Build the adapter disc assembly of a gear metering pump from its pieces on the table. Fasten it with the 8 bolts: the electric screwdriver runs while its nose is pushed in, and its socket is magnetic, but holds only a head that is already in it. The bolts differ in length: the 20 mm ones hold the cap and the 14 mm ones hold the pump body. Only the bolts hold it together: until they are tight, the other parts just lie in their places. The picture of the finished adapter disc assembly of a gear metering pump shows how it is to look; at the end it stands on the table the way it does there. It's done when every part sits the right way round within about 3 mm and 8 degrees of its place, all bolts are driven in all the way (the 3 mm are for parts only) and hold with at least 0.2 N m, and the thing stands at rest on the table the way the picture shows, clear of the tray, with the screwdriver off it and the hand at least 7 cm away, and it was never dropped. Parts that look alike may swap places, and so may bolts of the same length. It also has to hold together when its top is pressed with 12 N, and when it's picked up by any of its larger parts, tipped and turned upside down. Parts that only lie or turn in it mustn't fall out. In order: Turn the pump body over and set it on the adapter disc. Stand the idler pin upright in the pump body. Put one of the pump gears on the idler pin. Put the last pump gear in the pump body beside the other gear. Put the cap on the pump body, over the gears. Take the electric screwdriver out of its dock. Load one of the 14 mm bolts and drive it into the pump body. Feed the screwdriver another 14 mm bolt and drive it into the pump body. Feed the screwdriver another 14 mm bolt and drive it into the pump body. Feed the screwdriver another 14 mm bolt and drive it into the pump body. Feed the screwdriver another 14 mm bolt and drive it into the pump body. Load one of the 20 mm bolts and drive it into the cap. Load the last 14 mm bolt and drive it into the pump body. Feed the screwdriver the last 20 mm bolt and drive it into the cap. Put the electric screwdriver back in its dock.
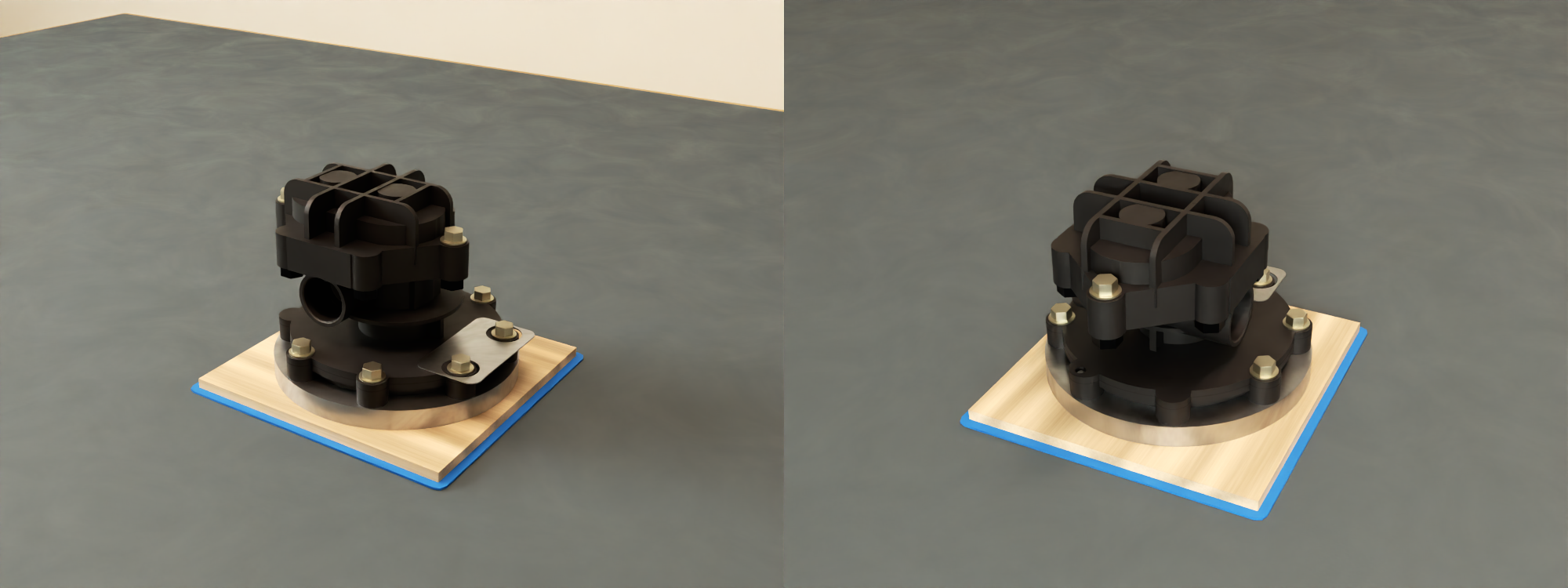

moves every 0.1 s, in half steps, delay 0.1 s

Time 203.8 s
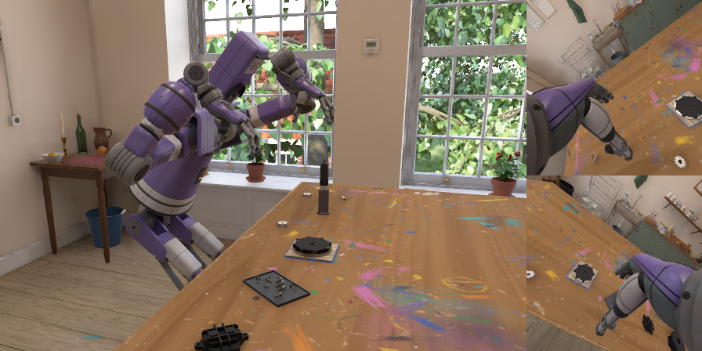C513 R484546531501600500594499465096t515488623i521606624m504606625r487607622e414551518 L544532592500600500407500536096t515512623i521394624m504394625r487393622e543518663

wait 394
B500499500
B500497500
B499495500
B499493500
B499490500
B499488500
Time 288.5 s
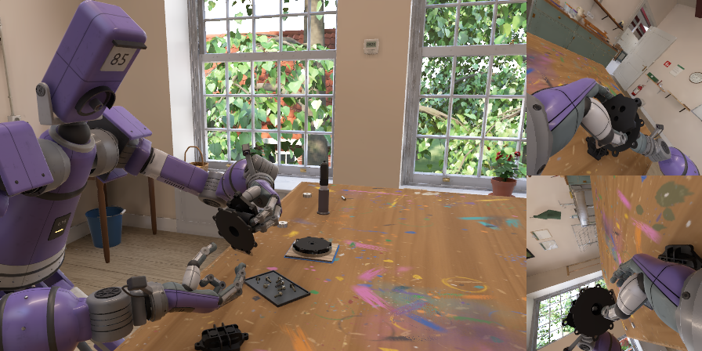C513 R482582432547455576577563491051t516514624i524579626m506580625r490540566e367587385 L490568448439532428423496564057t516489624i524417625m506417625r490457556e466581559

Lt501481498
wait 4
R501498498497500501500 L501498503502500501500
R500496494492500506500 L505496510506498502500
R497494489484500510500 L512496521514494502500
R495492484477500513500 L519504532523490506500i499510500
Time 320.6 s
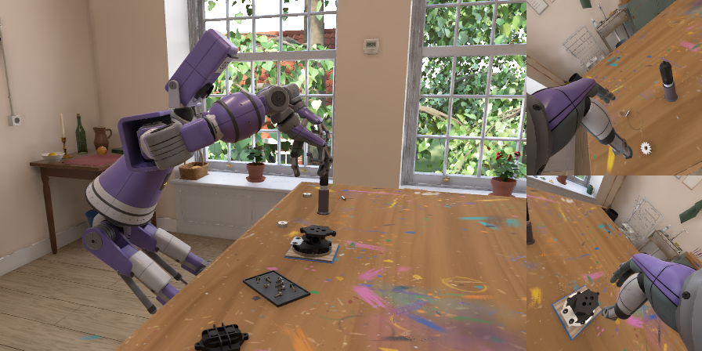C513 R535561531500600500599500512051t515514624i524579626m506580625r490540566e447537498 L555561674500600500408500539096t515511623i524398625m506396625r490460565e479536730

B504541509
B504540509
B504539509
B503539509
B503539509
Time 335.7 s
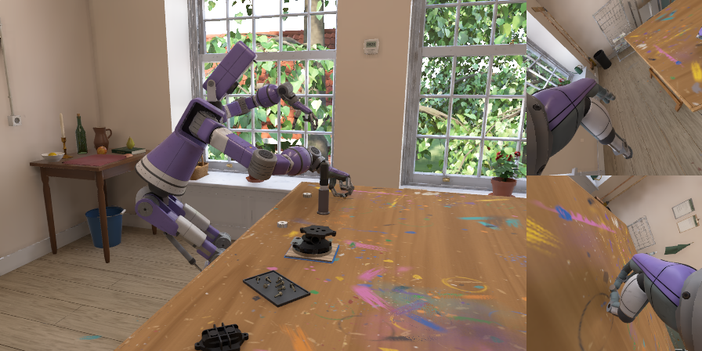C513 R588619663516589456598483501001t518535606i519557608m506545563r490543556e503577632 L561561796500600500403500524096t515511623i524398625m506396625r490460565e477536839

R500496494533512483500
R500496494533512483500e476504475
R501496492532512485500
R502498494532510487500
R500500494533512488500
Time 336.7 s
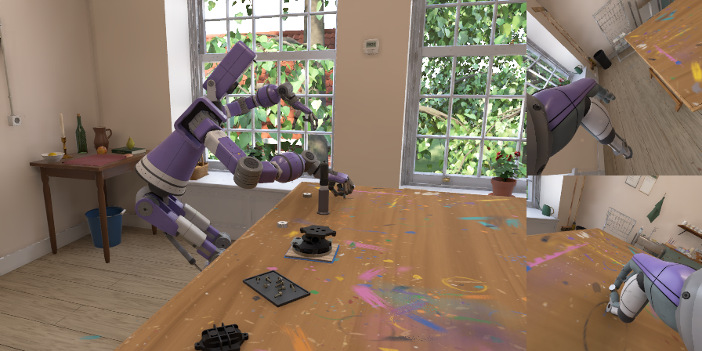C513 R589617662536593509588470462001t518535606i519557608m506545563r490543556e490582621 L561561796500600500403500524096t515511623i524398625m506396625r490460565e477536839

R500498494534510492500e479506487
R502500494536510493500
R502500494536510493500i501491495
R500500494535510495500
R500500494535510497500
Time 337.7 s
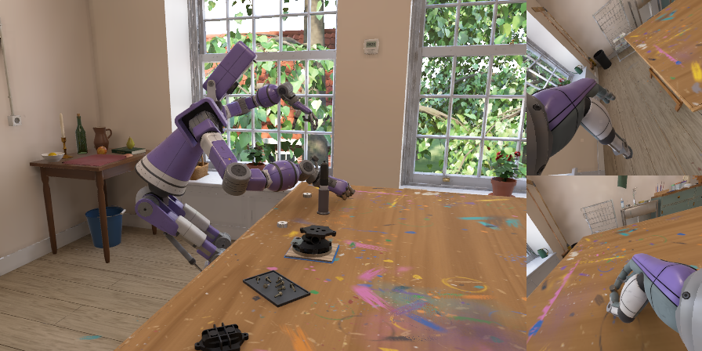C513 R589616661550566556576497435001t518535606i518557608m506545563r490543556e479587617 L561561796500600500403500524096t515511623i524398625m506396625r490460565e477536839

R500512500506502500500
hold
R500500500
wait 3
R500502500
R499504502
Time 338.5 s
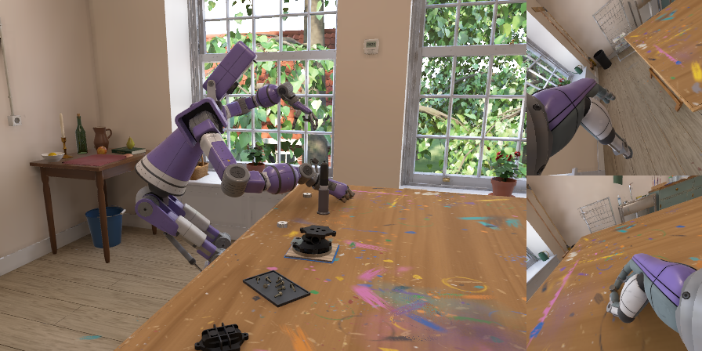C513 R589618661551564558575500434001t518535606i518557608m506545563r490543556e478588617 L561561796500600500403500524096t515511623i524398625m506396625r490460565e477536839

R499506502
R500506500
hold
R500500500
hold
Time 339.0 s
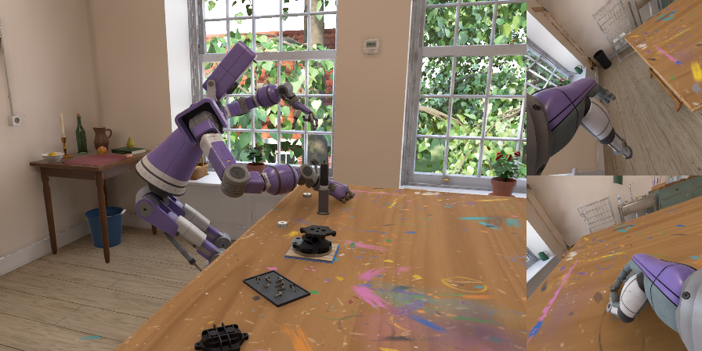C513 R589619661551564558575499434001t518535606i518557608m506545563r490543556e478589618 L561561796500600500403500524096t515511623i524398625m506396625r490460565e477536839

hold
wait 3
Ri502491496
Rt501504498i501496498
Rt500499500i500500499
Ri499501500
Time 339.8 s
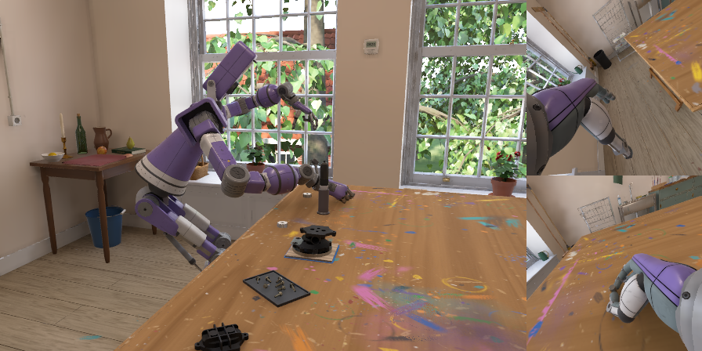C513 R589619661551564558575500434001t518535606i519557608m506545563r490543556e478589618 L561561796500600500403500524096t515511623i524398625m506396625r490460565e477536839

Rt500498500i500502500
Rt500497500i500503500
Rt500496501i500504500
Rt499492501i498509500m500499505r500498504
Rt499493501i498509500m500498507r500499505
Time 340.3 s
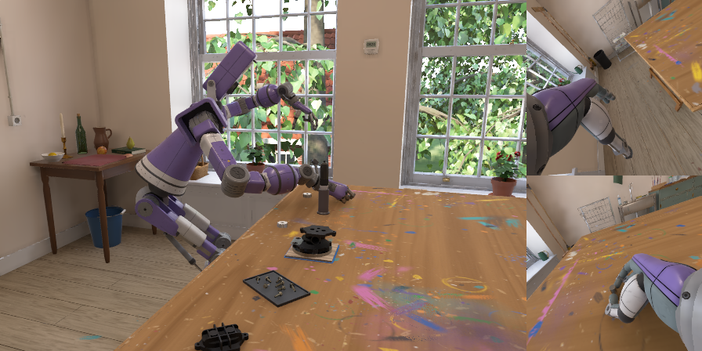C513 R589619661551564558575500434008t518530606i518561608m506545563r490543556e478589618 L561561796500600500403500524096t515511623i524398625m506396625r490460565e477536839

Rm500498508r500499505
Rt500498499i500503500m500500506r500499506
Rm500501504r500499505
Rm500501503r500499504
R500488500
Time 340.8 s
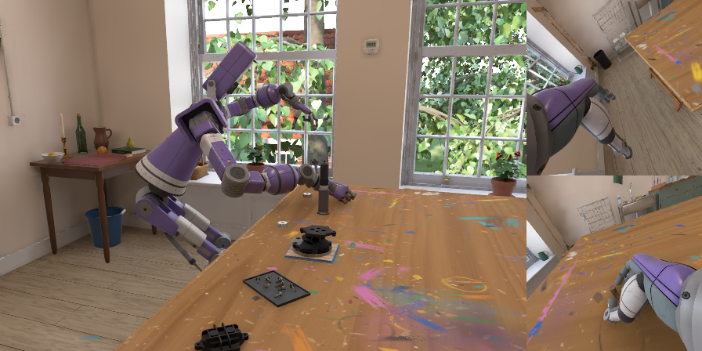C513 R589619661551564558575500434018t517524606i517570608m506544573r490540565e478589618 L561561796500600500403500524096t515511623i524398625m506396625r490460565e477536839

R498472499
R494468492
R487478483
R486490485
hold
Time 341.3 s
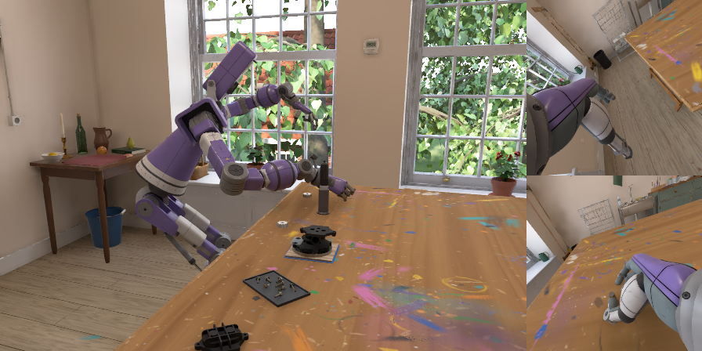C513 R587613659551564558575499434018t517524606i517570608m506544574r490540566e477586615 L561561796500600500403500524096t515511623i524398625m506396625r490460565e477536839

hold
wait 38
R500498500
R501484498
R501470498497498501500
R501472496487494502500t500501500
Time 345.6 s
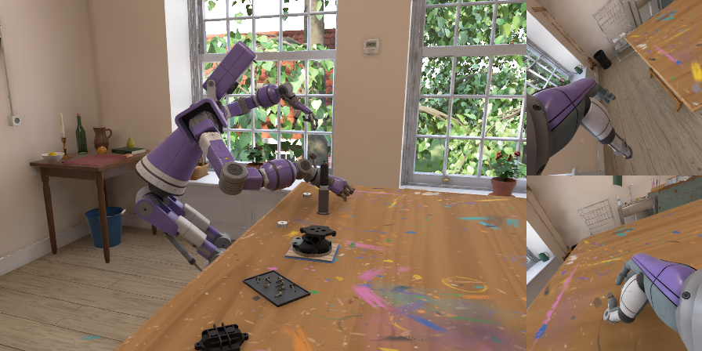C513 R587612658551564558575500434018t517524606i517570608m506544574r490540566e476585614 L561561796500600500403500524096t515511623i524398625m506396625r490460565e477536839

R503484497477488505500t500500501
R503492499473484506500t500502500i500497499m500500499
R503496499470484507500t500505499i500495498m500500497r500500497
R503498497470484507500t500507498i501493498
R503498497470482509500t500499500i500501501m500500501r500500501
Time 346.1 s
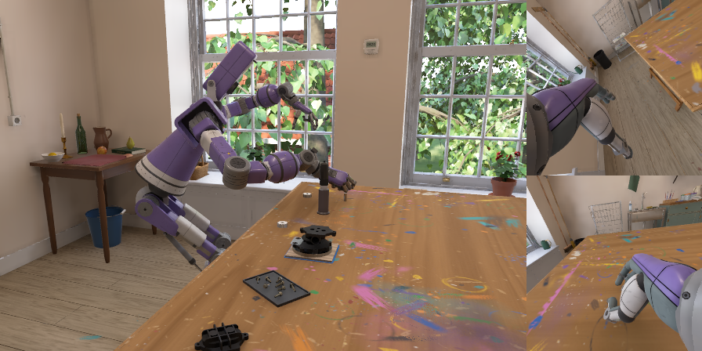C513 R587608657542577548582491444015t517526606i517567607m506544573r490540565e480579612 L561561796500600500403500524096t515511623i524398625m506396625r490460565e477536839

R503496497472480510500t500497501
R504496499472480510500
R504498499473480510500m500500501e524476504
R503496499473480512500
R503496497473480512500
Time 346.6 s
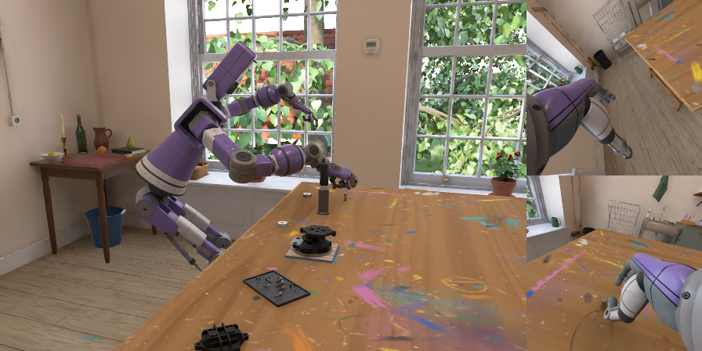C513 R588608656527591532592485463015t517526606i517568608m506544574r490540566e486574613 L561561796500600500403500524096t515511623i524398625m506396625r490460565e477536839

R503498499475478513500
R504498499476478515500
R504498501476478515500
R504500499478480516500
R504500499480480515500
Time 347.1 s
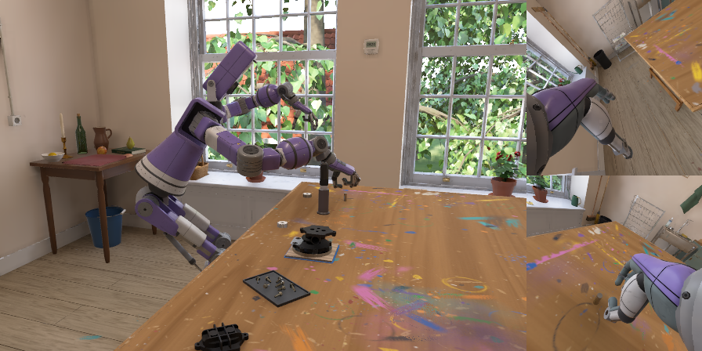C513 R588608655511599513598491485015t517525606i517568608m506544574r490540566e492569616 L561561796500600500403500524096t515511623i524398625m506396625r490460565e477536839

R503500499484484511500
R503498499489488509500
R503498499494494504500
R500500500
hold
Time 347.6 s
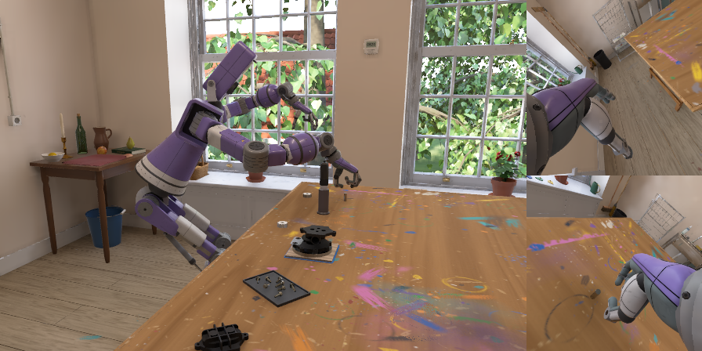C513 R588608654500600501600500498015t517525606i517568608m506544574r490540566e497567619 L561561796500600500403500524096t515511623i524398625m506396625r490460565e477536839

hold
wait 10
R501500503
R501504515
R500512525498500499500
R499524527
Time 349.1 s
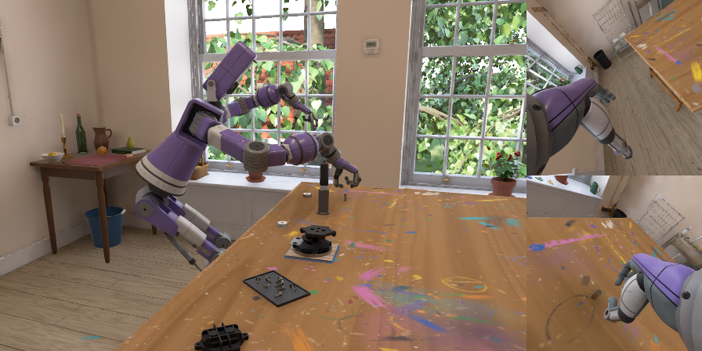C513 R588608655500600501600500498015t517525606i517568608m506544574r490540566e498567620 L561561796500600500403500524096t515511623i524398625m506396625r490460565e477536839

R498534518
R499538510
R499532502
R501526498
R500518500
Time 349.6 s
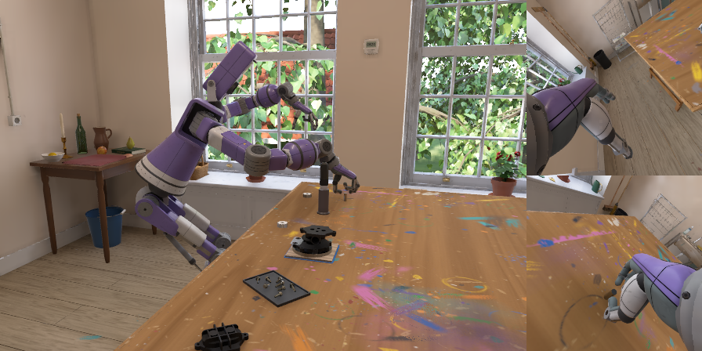C513 R588616660500600500600500498015t517525606i517568608m506544574r490540566e498571622 L561561796500600500403500524096t515511623i524398625m506396625r490460565e477536839

R500510500
hold
hold
Rt500503500i500497500
Rt500505500i500495500
hold
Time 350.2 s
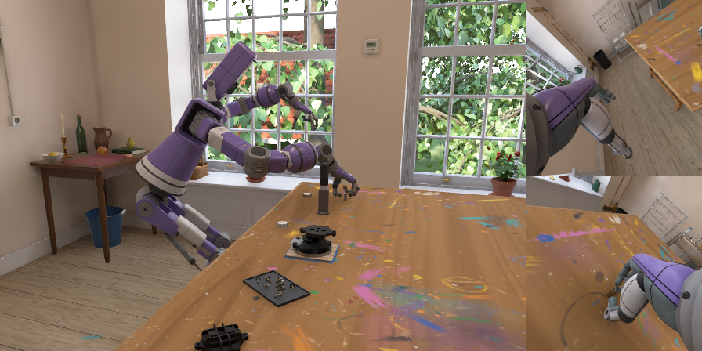C513 R588619660501600500600499498015t517526606i517568608m506544574r490540566e498572623 L561561796500600500403500524096t515511623i524398625m506396625r490460565e477536839

Rt500500499i500499499
Rt500502499i500497499m500500498r500500498
Rt501504498i501495498m500500497r500500497
Rt501505498i501495498m500500497r500500497
Rt501505498i501495498m500500497r500500497
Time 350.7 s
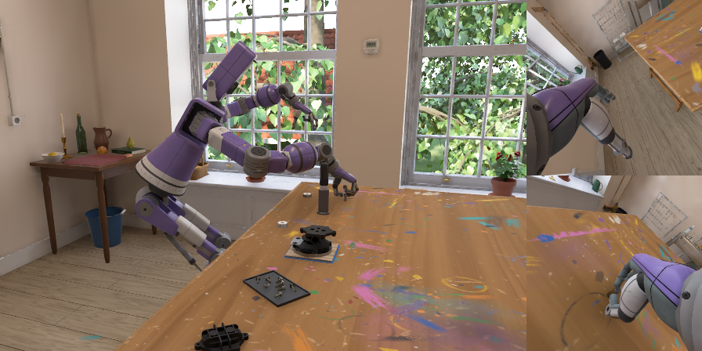C513 R588619660501600500600499498005t518532605i518561606m506544572r490540564e498572623 L561561796500600500403500524096t515511623i524398625m506396625r490460565e477536839

Rt500499502i500500502m500500503r500500503
Rt499499502i499502502
Rt500499501i500500501m500500503r500500503
Rt500504498i500496498m500500498r500501498
Rt501506497i501494497m500500497r500500497
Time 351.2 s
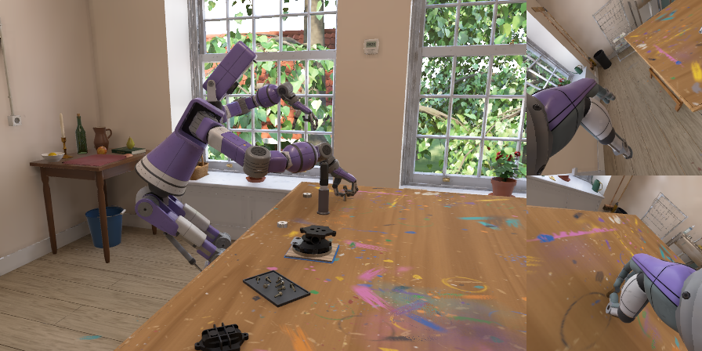C513 R588618660501600500600499498004t518533606i518560607m507543574r490540566e498572623 L561561796500600500403500524096t515511623i524398625m506396625r490460565e477536839

Ri501495498m500500497r500500497
Rt500504499i501495499m500500497r500500497
Rm500500497r500500497
Rt500504499i501495498m500500497r500500497
Rt501505498i501495497m500500497r500500497
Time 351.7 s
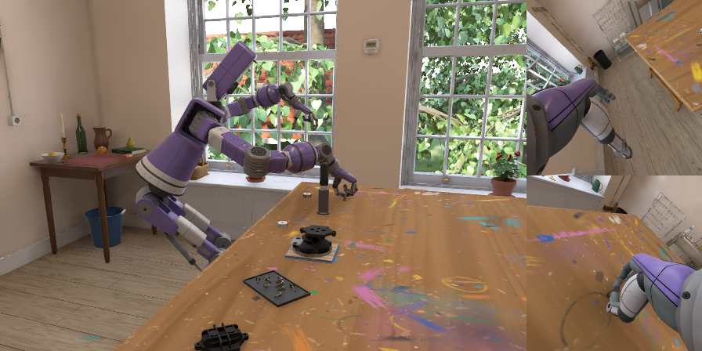C513 R588618660501600500600499498000t518535605i519558607m507543568r490540561e498572623 L561561796500600500403500524096t515511623i524398625m506396625r490460565e477536839

Rt501506498i501494497m500500497
Rm500500497r500501497
Rm500500497
Rm500501498
Rr500501499
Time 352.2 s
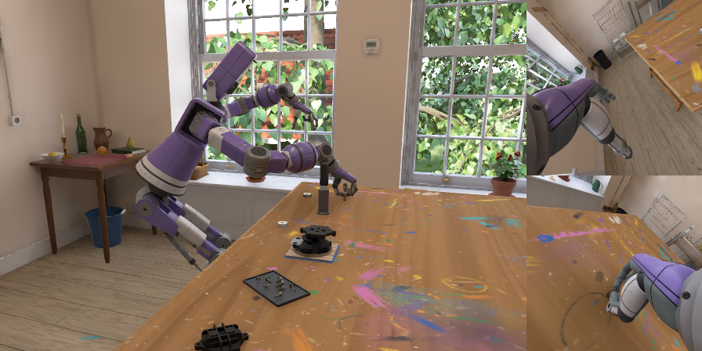C513 R588618660501600500600499498000t518535606i519558607m507544564r490541557e498572623 L561561796500600500403500524096t515511623i524398625m506396625r490460565e477536839

Rm500501499
Rr500502499
hold
R500500500
R500486500
R499468497e502480492
R498444493500496500500
R497426491500490500500
